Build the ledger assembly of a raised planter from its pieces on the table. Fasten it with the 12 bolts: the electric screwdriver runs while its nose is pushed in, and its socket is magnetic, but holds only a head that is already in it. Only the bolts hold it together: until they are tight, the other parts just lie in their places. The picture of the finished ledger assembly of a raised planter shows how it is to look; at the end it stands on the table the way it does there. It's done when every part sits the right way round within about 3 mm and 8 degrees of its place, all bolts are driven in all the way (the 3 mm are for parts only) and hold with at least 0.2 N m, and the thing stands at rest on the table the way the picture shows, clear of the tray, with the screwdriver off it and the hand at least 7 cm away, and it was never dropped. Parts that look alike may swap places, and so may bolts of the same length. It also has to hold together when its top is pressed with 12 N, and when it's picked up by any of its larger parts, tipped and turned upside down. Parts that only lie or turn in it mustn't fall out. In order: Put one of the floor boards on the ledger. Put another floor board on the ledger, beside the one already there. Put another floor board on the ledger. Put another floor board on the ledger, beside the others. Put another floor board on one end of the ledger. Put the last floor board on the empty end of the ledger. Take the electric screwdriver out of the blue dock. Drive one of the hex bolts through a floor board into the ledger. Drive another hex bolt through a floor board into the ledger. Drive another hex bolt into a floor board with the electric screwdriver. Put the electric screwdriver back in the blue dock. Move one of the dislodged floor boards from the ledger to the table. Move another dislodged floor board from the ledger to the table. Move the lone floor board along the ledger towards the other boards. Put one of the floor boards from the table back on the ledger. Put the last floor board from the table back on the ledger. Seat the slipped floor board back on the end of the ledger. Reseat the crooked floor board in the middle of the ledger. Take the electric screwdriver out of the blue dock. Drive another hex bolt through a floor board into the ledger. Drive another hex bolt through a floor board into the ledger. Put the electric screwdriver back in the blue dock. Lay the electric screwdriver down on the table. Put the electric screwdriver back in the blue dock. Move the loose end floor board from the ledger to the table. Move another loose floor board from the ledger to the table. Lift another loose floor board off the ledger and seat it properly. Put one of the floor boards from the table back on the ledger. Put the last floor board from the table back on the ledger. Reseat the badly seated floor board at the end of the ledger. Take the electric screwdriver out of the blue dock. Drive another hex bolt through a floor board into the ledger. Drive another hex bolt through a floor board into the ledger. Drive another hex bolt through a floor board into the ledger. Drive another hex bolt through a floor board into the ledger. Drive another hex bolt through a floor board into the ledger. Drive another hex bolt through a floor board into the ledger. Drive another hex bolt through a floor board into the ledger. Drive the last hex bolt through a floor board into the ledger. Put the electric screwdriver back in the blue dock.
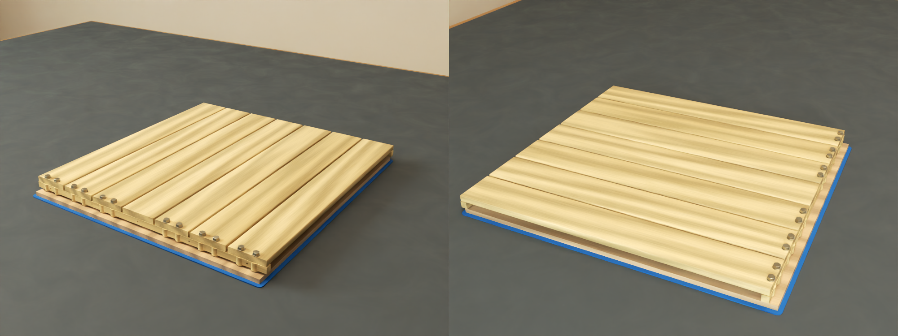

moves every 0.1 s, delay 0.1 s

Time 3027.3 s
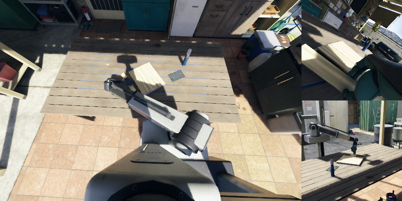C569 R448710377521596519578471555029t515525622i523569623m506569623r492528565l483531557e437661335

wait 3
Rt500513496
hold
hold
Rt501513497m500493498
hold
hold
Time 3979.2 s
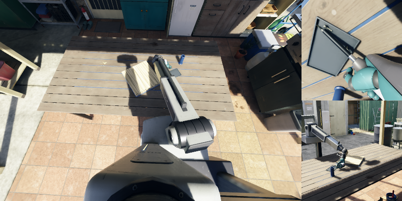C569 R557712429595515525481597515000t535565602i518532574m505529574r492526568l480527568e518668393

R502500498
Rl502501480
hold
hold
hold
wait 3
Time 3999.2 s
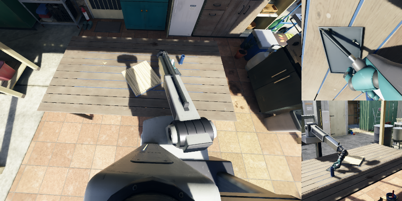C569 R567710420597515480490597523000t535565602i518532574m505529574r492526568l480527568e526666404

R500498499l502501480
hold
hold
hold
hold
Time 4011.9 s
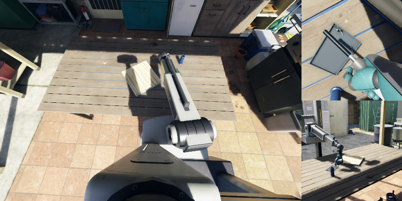C569 R558704426584541536453588510000t535565601i518532574m505529574r492526568l480528568e531651385

R522490498500516510500
R519490497500516509500r500502486
R518491496499517509500t499502500
R519492494499517509500
R518493493500517509500
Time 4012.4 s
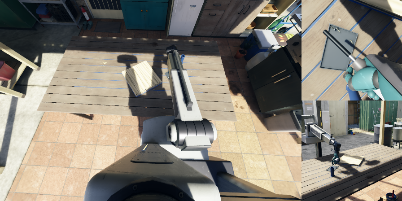C569 R568700423582556510444579526000t536565602i518532574m505529574r492526568l480528568e543644390

R517495491500516509500
R516496490499516508500
R516496489499517508500
R515496487498517508500
R513497486498517508500
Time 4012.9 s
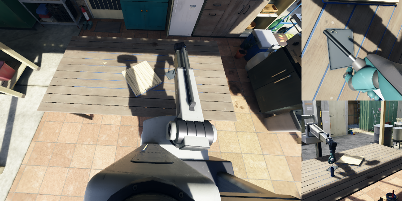C569 R577698416572568485443570543000t536565602i518532574m505529574r492526568l480528568e556639390

R512499486498517508500
R512500485498517508500
R511501484498517507500
R509502483498518507500
R508504483498518507500t498502498l502501480
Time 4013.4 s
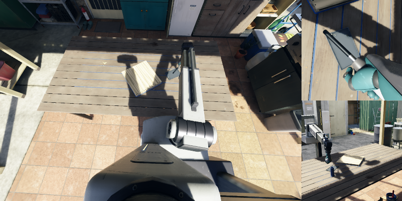C569 R582699406553575462451565558000t536565602i518532574m505529574r492526568l480528568e567638388

R507505482497517507500
R506506482497517507500
R505507481497517507500
R503507481497517507500
R502506481497518506500t499501500
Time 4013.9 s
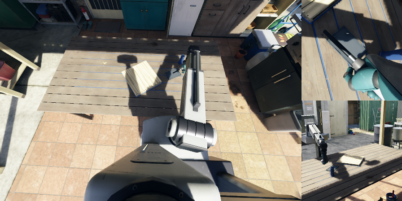C569 R584703394525578443465563570000t535566601i518532574m505529574r492526568l481528568e577641382

R500505481496517506500
R499506480496517506500
R497506481496517506500l501501481
R495505481496518506500
R493503482496517506500
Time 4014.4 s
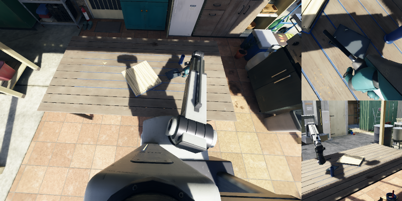C569 R581706384499575434480565573000t535565602i518532574m505529574r492526568l480527568e583645374

R491503482495517506500
R489503482495517506500
R488503482495517506500
R487502483495517506500
R487501484495517505500r499502487
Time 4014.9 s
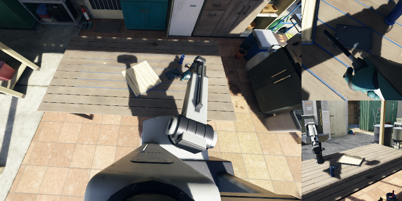C569 R574708374469567432496570571000t535565602i518532574m505529574r492526568l480527568e585648365

R487500485494517505500l502501480
R486499486494516506500
R485499487494516506500
R484498487494517505500
R483497488494517505500
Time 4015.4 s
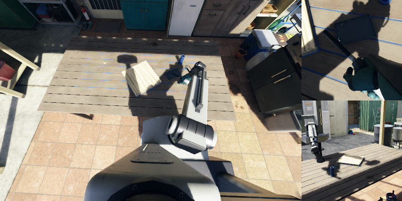C569 R565707366442555439510578561000t535565602i518532574m505529574r491526568l480527568e585651356

R482496490494516506500r500502487
R482496492493516506500
R482495493493516506500
R482494495493516506500
R481494496493516506500
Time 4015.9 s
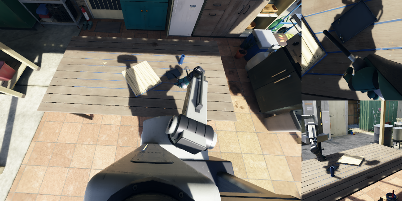C569 R554704362420540455517587546000t535565602i518532574m505529574r492526568l480527568e582652347

R482494498492516505500
R483492500492516506500
R483490503492516506500
R483490506492515506500
R484490509492515506500
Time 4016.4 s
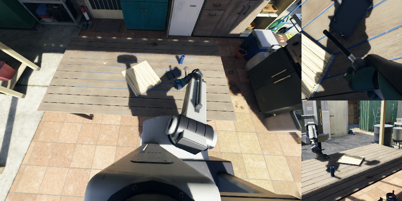C569 R542699363405523478517595525000t535565602i518532574m505529574r492526568l480527568e578652343

R485490511492515507500
R486490513492515507500
R487490515492515507500
R487489516491515507500
R488488517491515507500r500502487
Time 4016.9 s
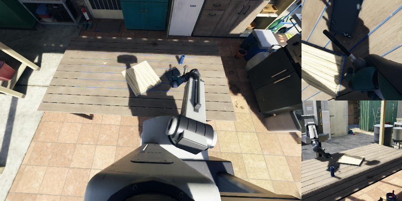C569 R535693371400510501510599507000t535565602i518532574m505529574r492526568l480527568e574652343

R489488518491515507500
R490488518491515507500
R491487518491515507500
R491487518491514508500
R491487519491514508500l502501481
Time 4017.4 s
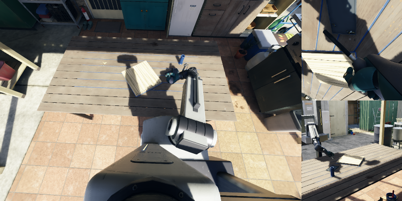C569 R529686381404498527495599489000t535565602i518532574m505529574r492526568l480527568e571650345

R491487518491514508500
R492487517491514508500
R493487517491513509500t499502499
R495488516490513509500
R497491515490513509500
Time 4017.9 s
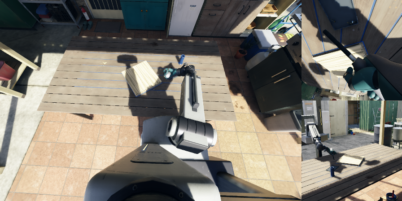C569 R525679391415490552475594475000t535565602i518532574m505529574r492526568l480528568e567648347

R498492514491513509500
R499493514491513509500l501501481
R500495513490513510500
R501497512490513510500
R503499511491512510500
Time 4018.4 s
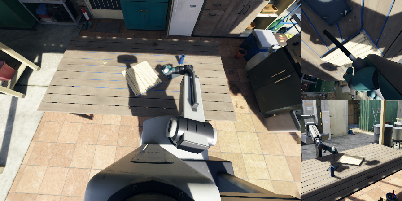C569 R525676399432488573451582469000t535565602i518532574m505529574r492526568l480527568e565648347

R505500511490512511500
R506501510490512511500l502501481
R507501509491512510500
R508503507491511511500
R508504503490511512500
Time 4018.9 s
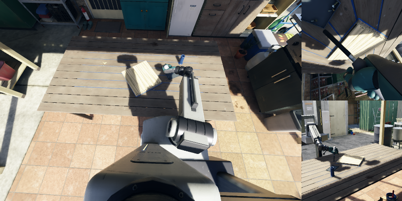C569 R529676405452489587429563469000t535565602i518532574m505529574r492526568l481528568e565652346

R509506501490511512500
R510507501491511511500
R512508503491511512500
R513509504491510512500
R511508503493508510500
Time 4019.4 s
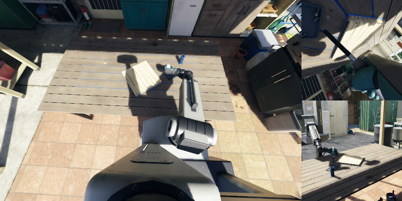C569 R535681406473497596411540476000t535565602i518532574m505529574r492526568l481528568e566657343

hold
R502500501r499502487
hold
R501500500499500500500
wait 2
R500500501
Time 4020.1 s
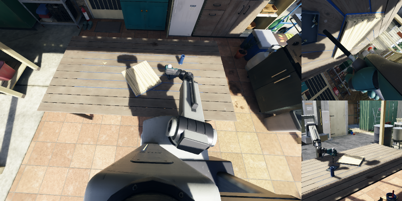C569 R537682406476498597409535478000t535565602i518532574m505529574r491526568l480528568e567658342

R503502502498502502500
R509506505494506507500r500502487
R513511506492508511500
R512514506494507510500
R508512505496505507500
